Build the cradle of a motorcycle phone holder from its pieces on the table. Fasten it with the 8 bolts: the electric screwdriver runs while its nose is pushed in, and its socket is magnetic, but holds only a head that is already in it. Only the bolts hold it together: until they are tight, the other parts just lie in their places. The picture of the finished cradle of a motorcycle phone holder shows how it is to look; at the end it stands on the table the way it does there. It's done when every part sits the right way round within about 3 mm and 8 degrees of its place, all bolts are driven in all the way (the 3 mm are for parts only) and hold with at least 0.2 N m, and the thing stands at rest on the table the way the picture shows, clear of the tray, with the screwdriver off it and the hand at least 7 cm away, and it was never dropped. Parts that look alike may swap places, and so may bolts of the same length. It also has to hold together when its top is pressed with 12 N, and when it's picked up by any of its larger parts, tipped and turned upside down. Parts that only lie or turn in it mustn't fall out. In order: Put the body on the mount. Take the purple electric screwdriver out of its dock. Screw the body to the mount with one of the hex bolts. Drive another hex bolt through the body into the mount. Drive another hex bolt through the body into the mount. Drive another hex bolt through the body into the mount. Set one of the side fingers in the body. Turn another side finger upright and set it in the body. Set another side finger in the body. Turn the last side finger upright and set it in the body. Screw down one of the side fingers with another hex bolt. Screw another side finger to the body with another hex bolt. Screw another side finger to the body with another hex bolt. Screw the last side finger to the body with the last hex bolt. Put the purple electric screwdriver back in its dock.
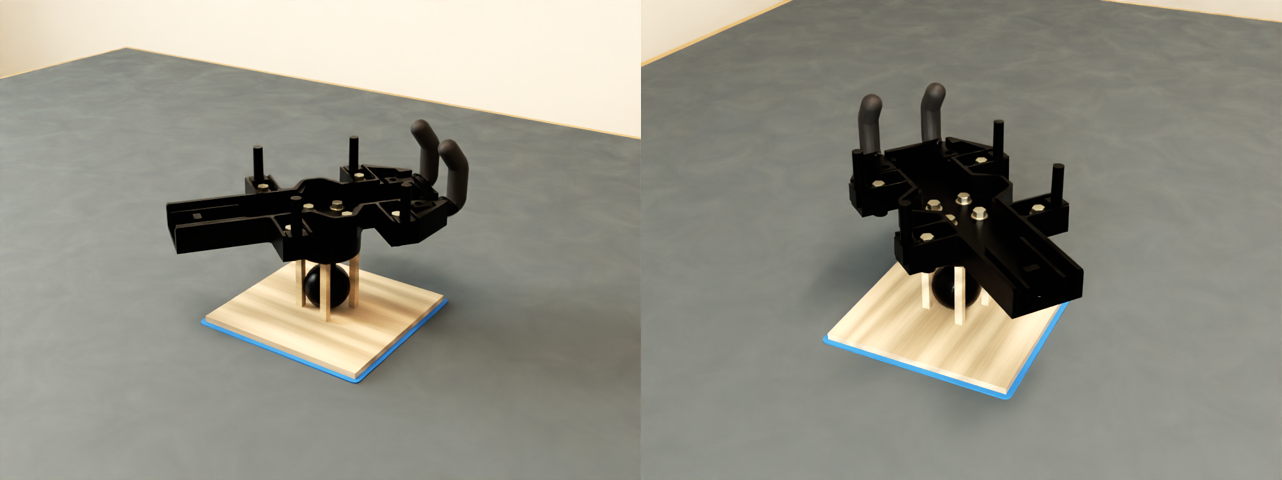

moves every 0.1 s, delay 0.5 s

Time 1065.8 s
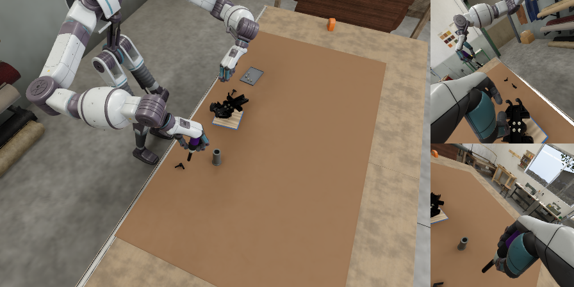C553 R476732426501600500600499502025t521538652i533583654m509583653e345696458 L514751542495600495552507585009t524463633i526421635m509446593e509731670

B500460499
L500499501 B500461500
Rt503523492 B500462500
B500464500
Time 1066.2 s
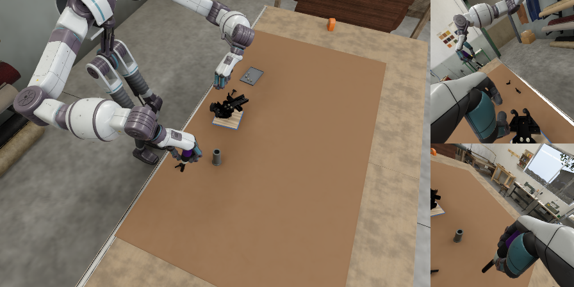C553 R470732412501600500600499501025t521538652i533583654m509583653e339696445 L507750529495600495552507585009t524463633i526421635m509446593e503731657

B500466499
B500469500
B500473500
B500477500
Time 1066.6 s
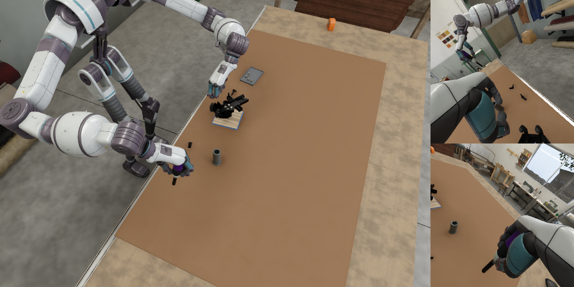C553 R463732397501600500600499501025t521538652i533583654m509583653e332696430 L501750514495600495552507585009t524463633i526421635m509446593e496731642

B500481499
B500486500
Rt502522492 B500491500
B500496500
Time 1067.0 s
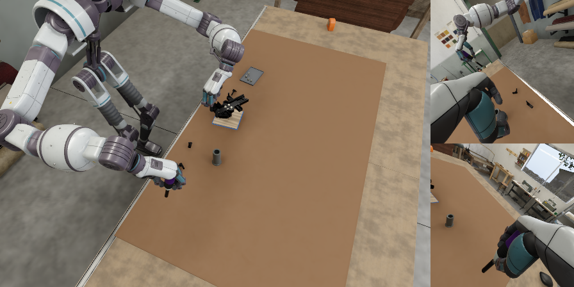C553 R457732385501600500600499501025t522538652i533583654m509583653e326696418 L495750501495600495552507585009t524463633i526421635m509446593e491731629

hold
hold
L500500501
hold
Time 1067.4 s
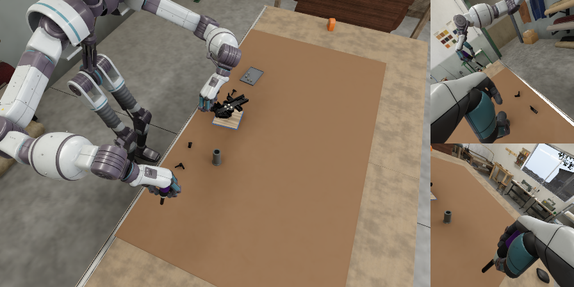C553 R454732378501600500600499501025t522538652i533583654m509583653e323696410 L492750495495600495552507585009t524463633i526421635m509446593e487731621

hold
hold
hold
hold
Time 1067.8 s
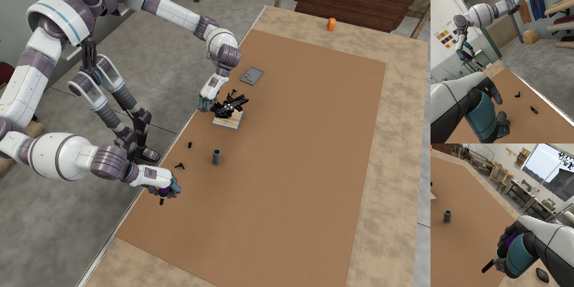C553 R454732378501600500600499501025t522537652i533583654m509583653e322696409 L492750494495600495552507585009t524463633i526421635m509446593e487731620

hold
hold
hold
hold
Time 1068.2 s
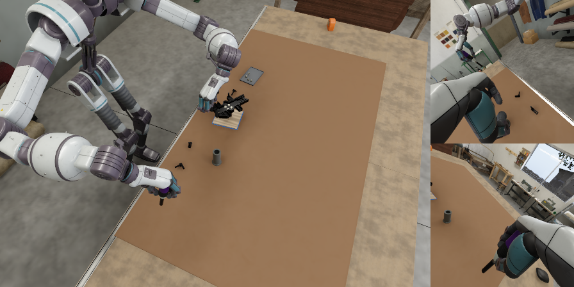C553 R454732378501600500600499501025t522537652i533583654m509583653e322696409 L492750494495600495552507585009t524463633i526421635m509446593e487731620

hold
hold
hold
hold
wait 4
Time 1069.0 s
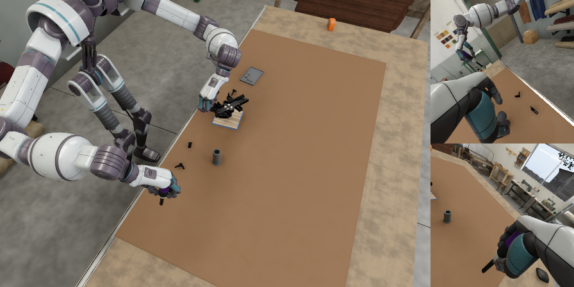C553 R454732378501600500600499501025t522537652i533583654m509583653e322696409 L492750494495600495552507585009t524463633i526421635m509446593e487731620

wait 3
L500498500
L500495500
L501491502500499499500
L502486507500497498500
Rt501522492 L504483514500493497500
L507482524500489495500
L509484533500484492500
L512488542500480489500
L514493546500477488500
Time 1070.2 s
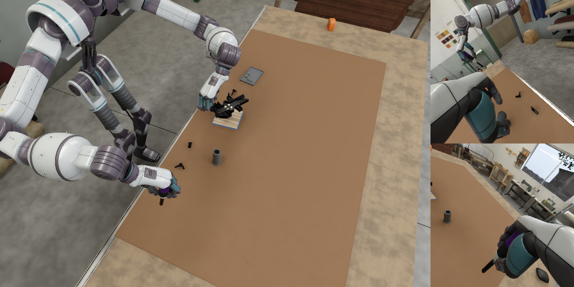C553 R454732378501600500600499501025t522537652i533583654m509583653e322696409 L492748494496600495551506586009t524463633i526421635m509446593e487731620

L515495548500476488500
L516497547500476488500
L517498545500477487500
L518500545501478488500
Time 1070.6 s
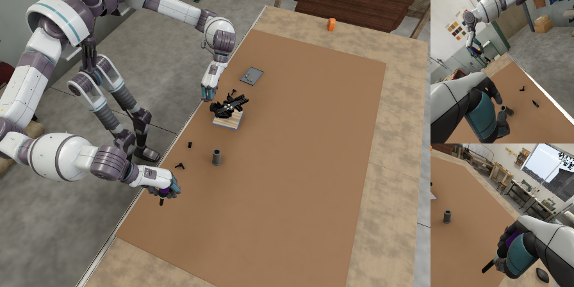C553 R454732378501600500600499501025t521537652i533582654m509583653e322696409 L495741505506600495535502594009t524463633i527421635m509446593e488728631

L518501546501479489500
L518501546502482490500
L517501546502485492500
L517501546503487493500
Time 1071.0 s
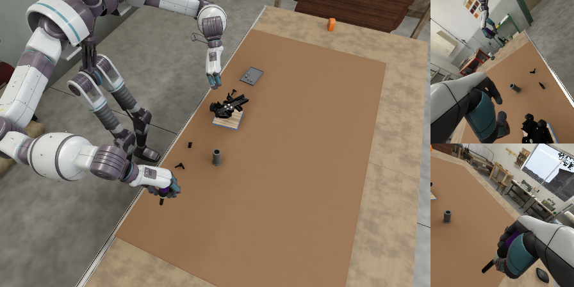C553 R454732378501600500600499501025t521537652i533582654m509583653e322696409 L503739525524597500502499600009t524463633i527421635m509446593e485726653

L516503544503488494500e487488534
L515507540503489494500
L512514534503489495500
L510521527503489495500
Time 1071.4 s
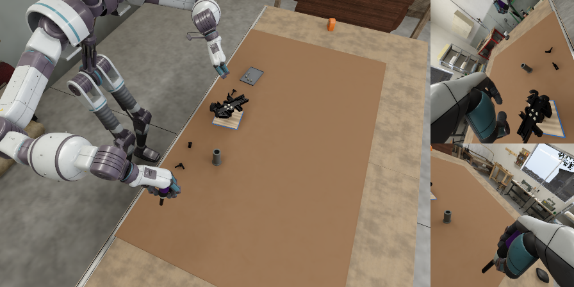C553 R454732378501600500600499501025t521537652i533582654m509583653e322696409 L511739544537592510474500597009t524463633i527421635m509446593e480724670

L507528519503489495500
L505534514503489495500
L504538511503489495500
L503539510503489494500
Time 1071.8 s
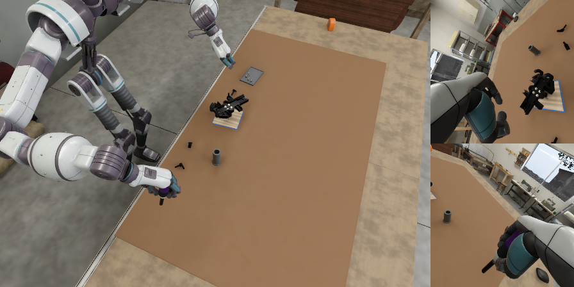C553 R454732378501600500600499501025t521537652i533582654m509583653e322696409 L517741562542589520458500591009t524463633i527421635m509446593e474720684

L503539510503489494500e493518495
Rt502522493 L503539510503490494500
L503538510503490495500
L503539511503489495500
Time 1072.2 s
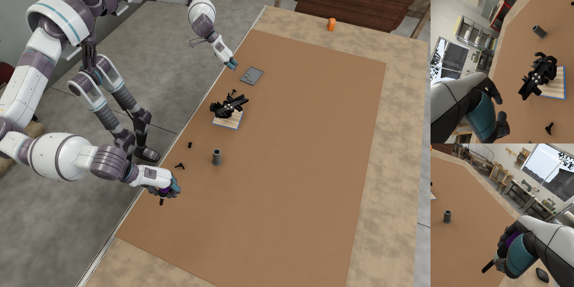C553 R454732378501600500600499501025t521537652i533582654m509583653e322696409 L520753570543585530444500583009t524463633i527421635m509446593e469723688

L504540510503489494500
L505540510503489494500
L505540510503490495500e493519489
L505537509503490495500
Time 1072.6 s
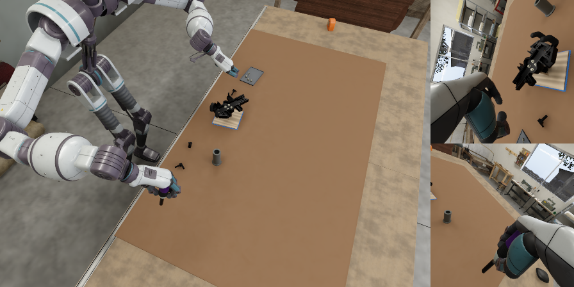C553 R454732378501600500600499501025t522537652i533582654m509583653e322696409 L522768575545580539432502573009t524463633i527421635m509446593e466730687

L504533508503491495500
L502526505502493496500
L501518504502495497500
L500511503
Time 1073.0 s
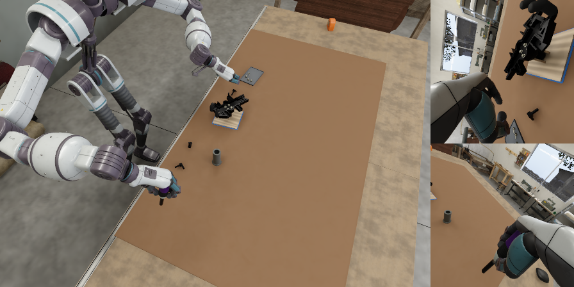C553 R454732378501600500600499501025t522537652i533582654m509583653e322696409 L524784580543576549422504562009t524463633i527421635m509446593e462739683

hold
L500501500500500500500
L500500500
hold
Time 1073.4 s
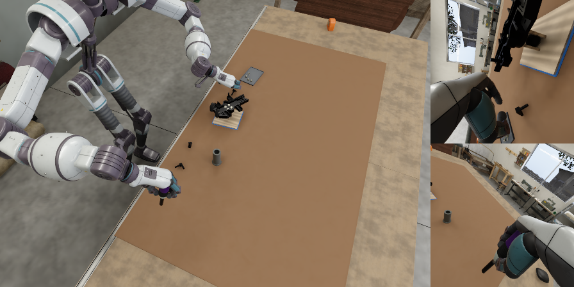C553 R454732378501600500600499501025t522537652i533582654m509583653e322696409 L525797583541572557415507552009t524463633i527421635m509446593e459746679

hold
hold
hold
hold
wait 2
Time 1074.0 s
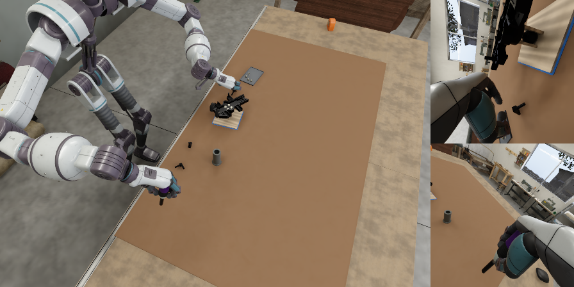C553 R454732378501600500600499501025t522537652i533582654m509583653e322696409 L525798584541571558414507551009t524463633i527421635m509446593e459748678

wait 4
L501502501
L501504501
L502509503500499500500e500499500
L504514504
L505518505
L504520505
L503517504
L502513502
L501509500
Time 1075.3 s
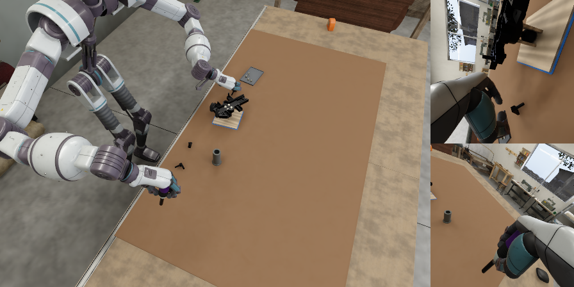C553 R454732378501600500600499501025t522537652i533582654m509583653e322696409 L526800584540571558414507551009t524463633i527421635m509446593e459748678

L500506500
L500503500
hold
hold
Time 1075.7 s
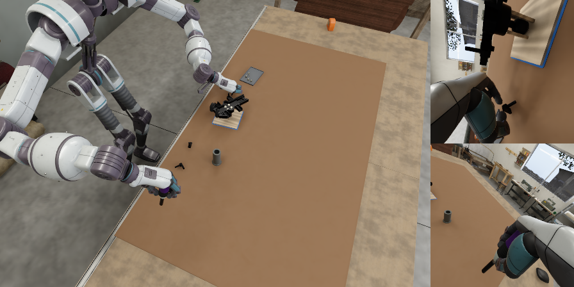C553 R454732378501600500600499501025t522537652i533582654m509583653e322696409 L528808586540571558414507550009t524463633i527421635m509446593e457749678

Lt500497500i500502500
Lt500498500i500501499
Lt500497499i500503499m500500499
Lt500495498i500504498m500500496
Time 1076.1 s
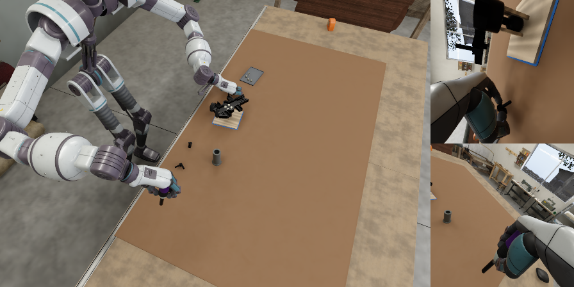C553 R454732378501600500600499501025t522537652i533582654m509583653e322696409 L528811586540571558414507550009t524463633i527421635m509446593e457750678

Lt501494498i501506498
Lt501495498m500500496
Lt500496499i500504499m500500496
Li500504499m500500496
Lt500496500m500500496
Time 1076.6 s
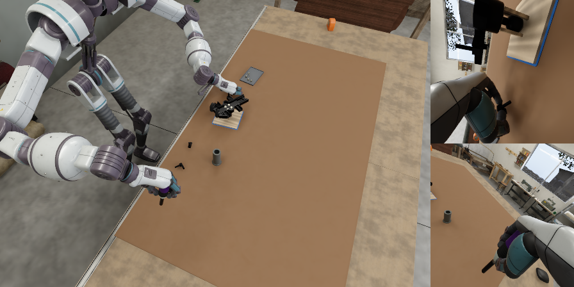C553 R454732378501600500600499501025t522537652i533582654m509583653e322696409 L528811586540571558414507550005t524460632i527423635m509446592e457750678

Lt500495499i501505498m500500496
Lm500500496
Li501506498m500500496
Lm500499497
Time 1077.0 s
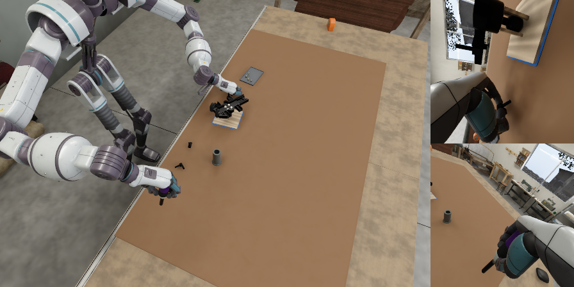C553 R454732378501600500600499501025t522537652i533582654m509583653e322696409 L528811586540571558414507550000t525456631i527426634m509446587e457750678

hold
Lt501495498m500499499
hold
hold
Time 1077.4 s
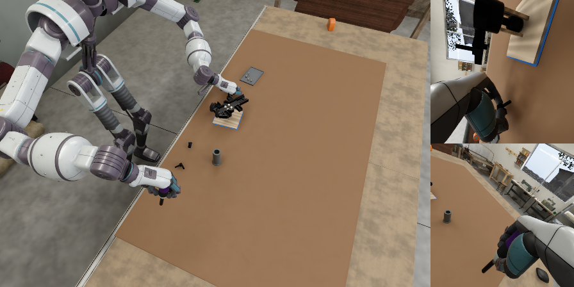C553 R454732378501600500600499501025t522537652i533582654m509583653e322696409 L528811586540571558414507550000t524456632i527426634m509446581e457750678

L500499501
L500497500
L500493500
L500491500
Li501506497
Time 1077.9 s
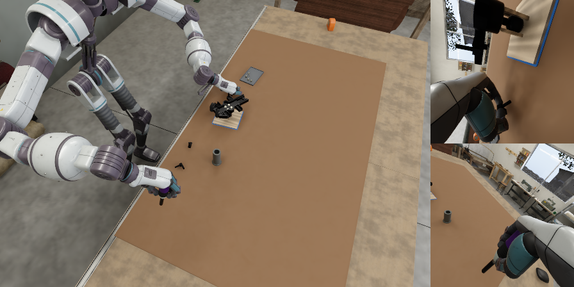C553 R454732378501600500600499501025t522537652i533582654m509583653e322696409 L528811586540571558414507550000t524456632i527427635m509444579e457750678

hold
hold
L500499500
hold
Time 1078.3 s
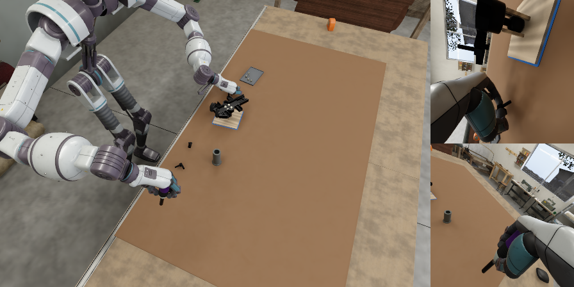C553 R454732378501600500600499501025t522537652i533582654m509583653e322696409 L528809586540571558414507550000t524456632i527427635m509444579e457750678

Rt503522493
L500500500499500500500
L500500500498501502500t500495499i501505498
L499499500495503505500t500496499
L499497501491505509500e501484519
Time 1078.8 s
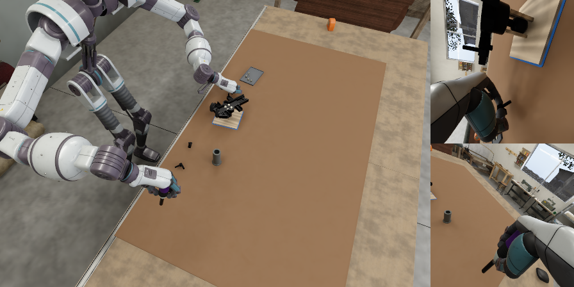C553 R454732378501600500600499501025t522537652i533582654m509583653e322696409 L528808586540571558414507550000t524456632i527427635m509444579e457749678

Rt502522493 L498497502488508512500i501504498
L499496502485510516500t501497499
L498496501482511519500
L499495501480512520500
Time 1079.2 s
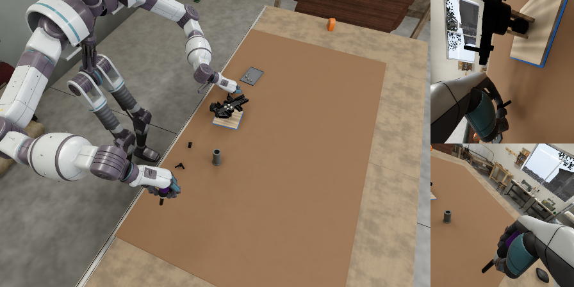C553 R454732378501600500600499501025t522537652i533583654m509583653e322696409 L528808586540572557414507551000t524456632i527427635m509444579e457749679

L498496501480512520500
L499497502480512520500e501466525
L500498501481511521500
L501499501483510521500
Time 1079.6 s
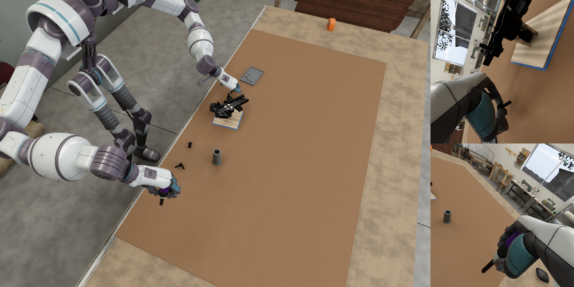C553 R454732378501600500600499501025t522537652i533583654m509583653e322696409 L527807586532585542419502559000t524456633i527427635m509444579e457742688

L501500500485509521500e503493501
L502501500487509522500e499512493
L501503499487510524500e500523485
L500504499487510525500
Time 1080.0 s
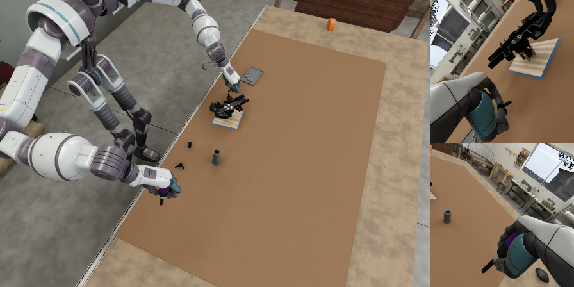C553 R454732378501600500600499501025t522537652i533583654m509583653e322696409 L525807584512598514430498571000t525456633i527427635m509444579e456729699

L501504498488510526500
L502504497489510525500
L501506497490509523500
L500507498492508519500
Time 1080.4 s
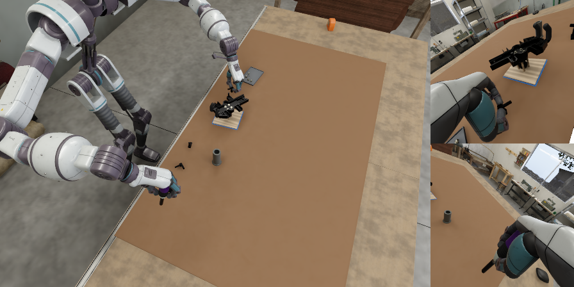C553 R454732378501600500600499501025t522537652i533583654m509583653e322696409 L524806584484599494441495581000t525456633i527427635m509444579e457726700

L499508499494506514500
L499508499496504508500
L500508500
L501507500500500501500
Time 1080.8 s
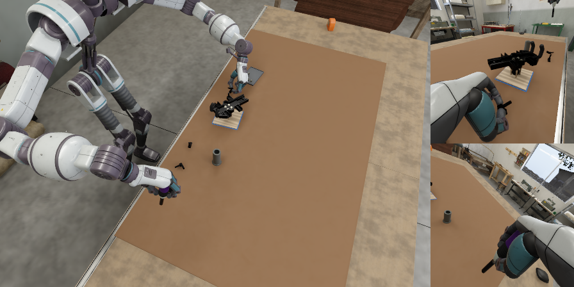C553 R454732378501600500600499501025t522537652i533583654m509583653e322696409 L523807583454587484454492588000t525456633i527427635m509444579e460735690

L502507501
L503507502
L504507502
L503506501
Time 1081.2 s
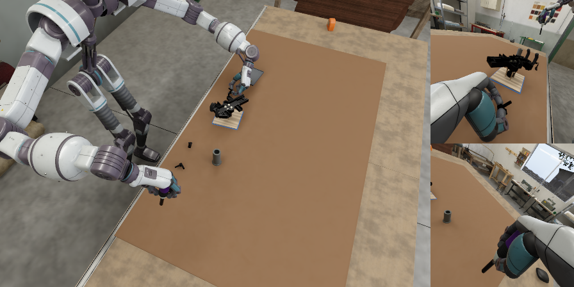C553 R454732378501600500600499501025t522537652i533583654m509583653e322697409 L523810582433572481465492593000t525456633i527427635m509444579e464742679

L502504500
Rt501522493 L501502500i500503499
hold
hold
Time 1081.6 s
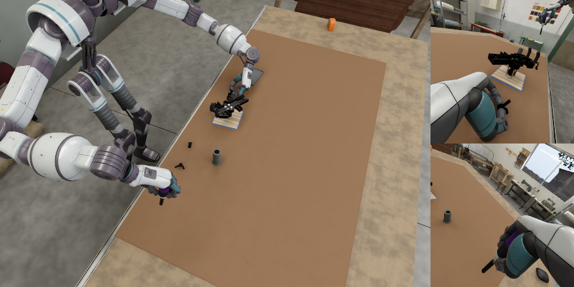C553 R454732378501600500600499501025t522537652i533583654m509583653e322697409 L523813582432570480465492594000t525456633i527427635m509444579e464743676

Rt502522493
hold
hold
hold
